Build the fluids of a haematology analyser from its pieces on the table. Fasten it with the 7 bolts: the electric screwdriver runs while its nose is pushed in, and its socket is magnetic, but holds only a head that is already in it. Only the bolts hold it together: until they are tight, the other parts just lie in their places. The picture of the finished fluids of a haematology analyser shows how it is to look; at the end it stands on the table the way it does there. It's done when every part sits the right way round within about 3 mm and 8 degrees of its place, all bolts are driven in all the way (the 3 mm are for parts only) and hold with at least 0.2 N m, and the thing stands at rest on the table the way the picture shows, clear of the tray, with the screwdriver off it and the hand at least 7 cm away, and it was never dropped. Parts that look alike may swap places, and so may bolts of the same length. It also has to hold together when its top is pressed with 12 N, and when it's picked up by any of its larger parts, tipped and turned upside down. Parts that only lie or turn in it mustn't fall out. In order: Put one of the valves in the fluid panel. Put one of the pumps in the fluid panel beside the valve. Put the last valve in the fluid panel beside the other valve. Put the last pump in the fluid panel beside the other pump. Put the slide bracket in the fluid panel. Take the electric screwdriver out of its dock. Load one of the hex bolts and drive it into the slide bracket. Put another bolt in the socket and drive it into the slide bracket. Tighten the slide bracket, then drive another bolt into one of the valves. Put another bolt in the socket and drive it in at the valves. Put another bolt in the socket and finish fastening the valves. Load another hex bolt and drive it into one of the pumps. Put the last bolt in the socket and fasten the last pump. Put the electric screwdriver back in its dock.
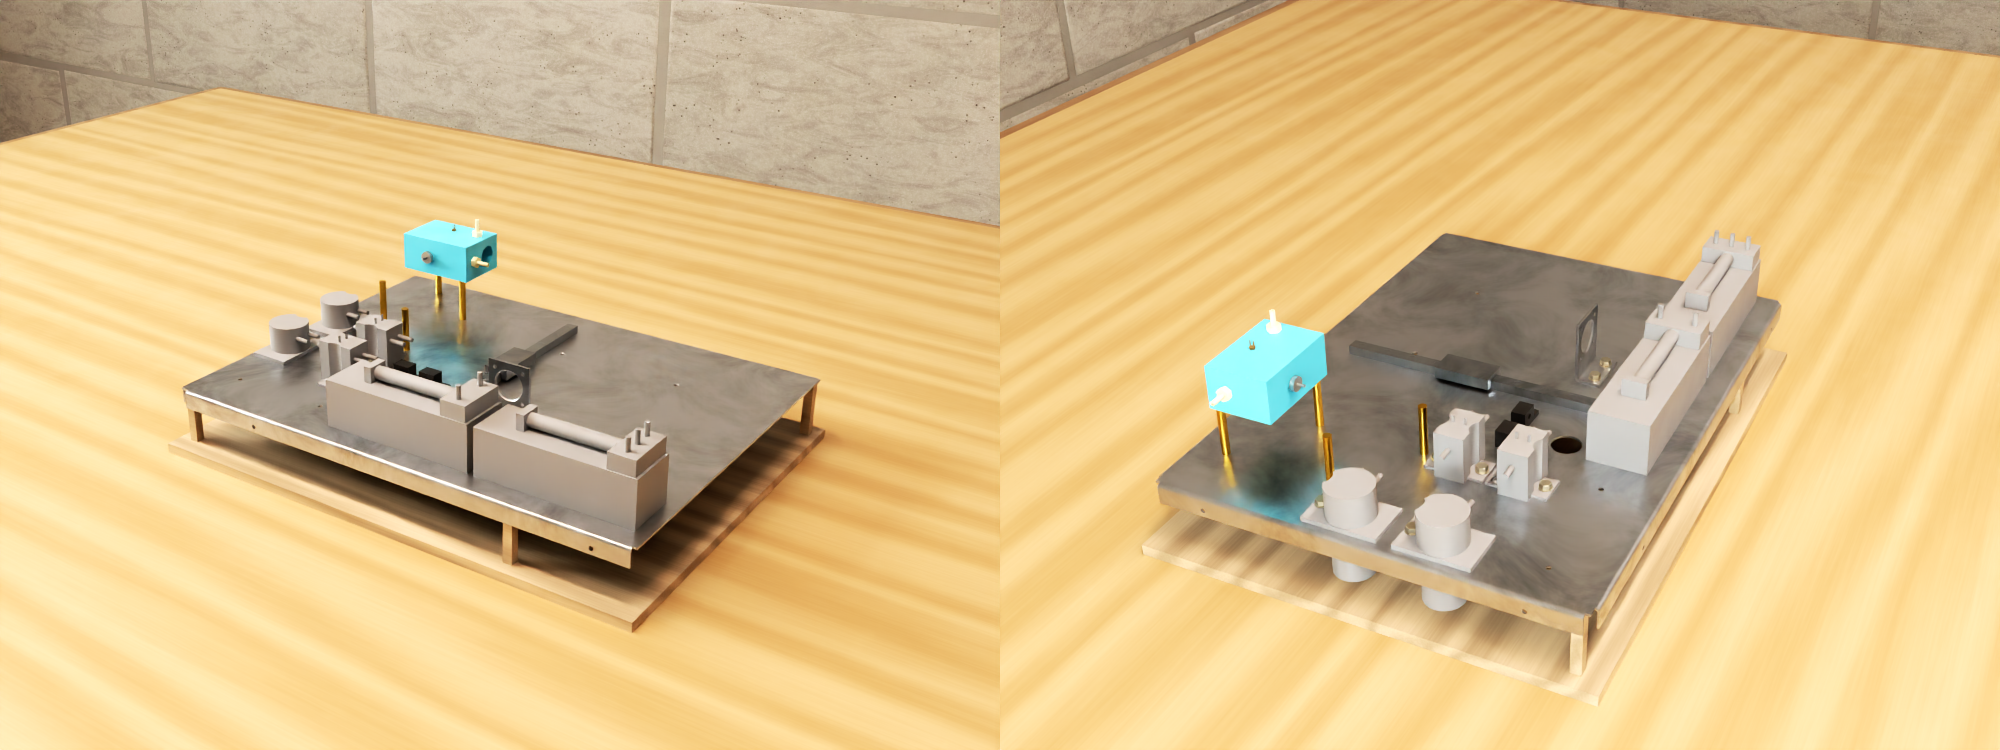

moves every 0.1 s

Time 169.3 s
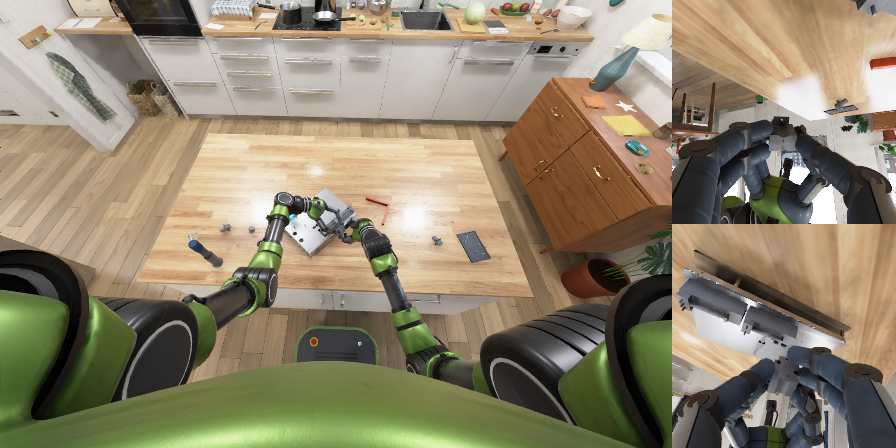C560 R509703358448577537471525408014t500484645i512511645m488518647e557656238 L502701362575553461553488584021t500519646i512481647m488481647e447647286

hold
Lt500493498i500504499m500504499
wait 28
Rt500503499m500491497
Rt500501500m500496499
Rt500499500m500501500
Rt500498500i500502500m500502500
Rt500497500i500504500m500503500
Rt500495500i500505500m500503500
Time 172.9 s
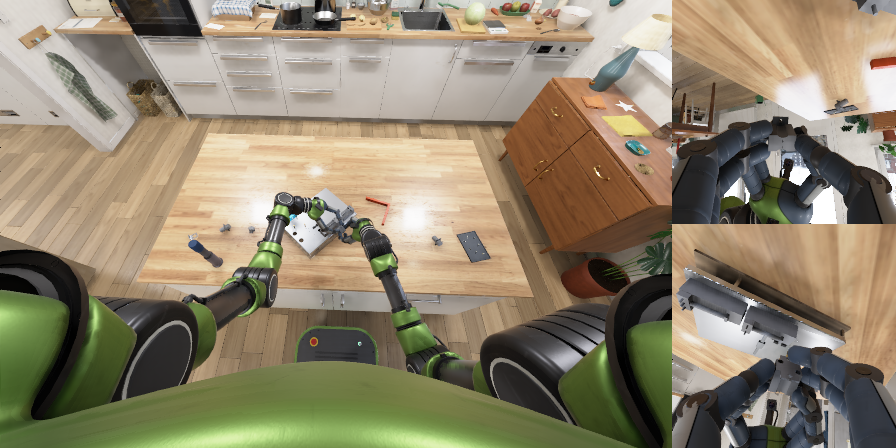C560 R509703358448577537471525408016t500483645i512512645m488521647e557656238 L502701362575553461553488584020t500518646i512481647m488481647e447647286

hold
Rt500495500
Rm500499499
R501497498t500496501m500499500
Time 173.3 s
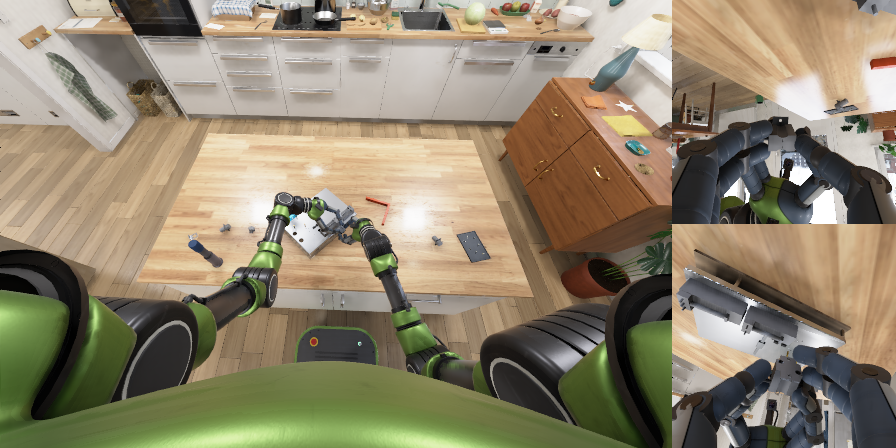C560 R509703358448577537471525408022t500480644i512516645m488523647e557656238 L502701362575553461553488584020t500518646i512481647m488481647e447647286

R503494497
R505490495
R507487493 L500500499
R509485492 L495502501502501504500
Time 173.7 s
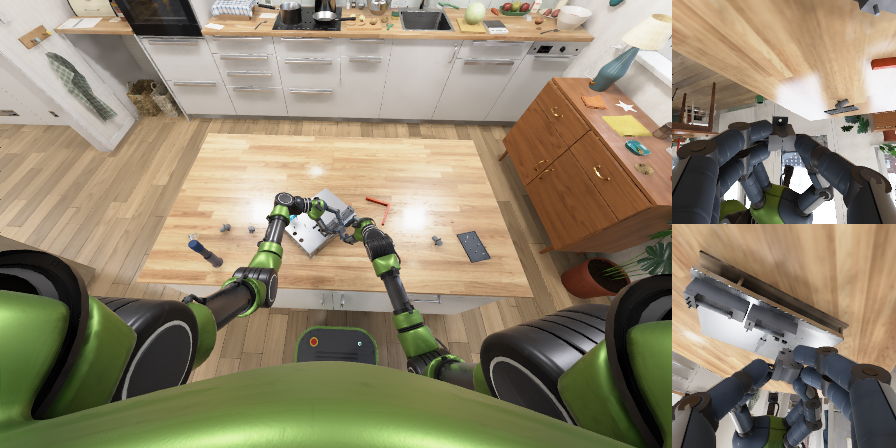C560 R511700357448577537471525408025t500477646i512516645m488522647e558656237 L502701362575553461553488584020t500518646i512481647m488481647e447647286

R510485491i500502501 L488504504506501508500
R510482492t500501500i500504501 L480505507510502513500
R510479492m500499500 L474507509513502516500
R507475494i500503501 L467508512517503520500
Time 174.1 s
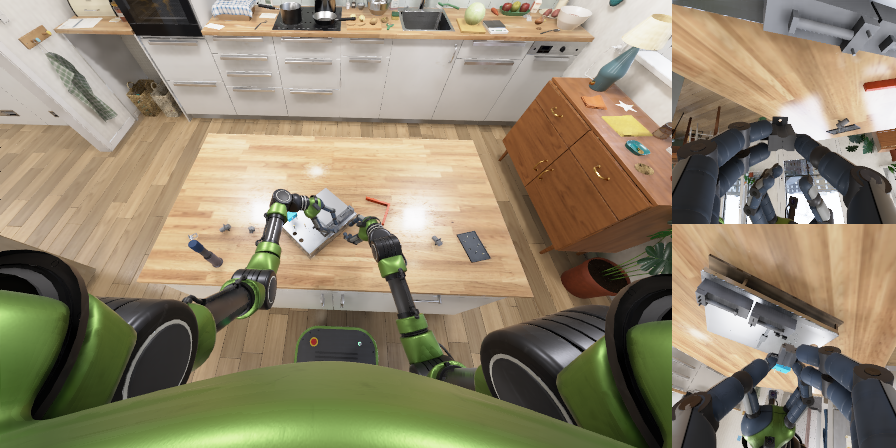C560 R514693354448577537471525408026t500477646i512519646m488522647e558656233 L495704365565569466557487581020t500518646i512481647m488481647e447648285

R503472496i500502501 L461509513520503524500
R500472499 L457510515522504526500
R499475500 L456511516523504527500
R498477500i500501500 L458514515522504527500
